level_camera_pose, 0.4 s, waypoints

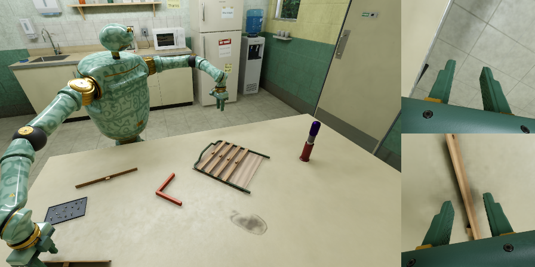R -514 664 292, 0 100 1, 1 -1 100, 40. L 113 579 1173, 1 100 0, -51 0 86, 34. Base. Camera 692, -2 55 83, 100 3 0
R371666323500600501501499600040 L528645543501600500449500586034 B500500500

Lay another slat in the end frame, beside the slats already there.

R372668323500600500501500600030
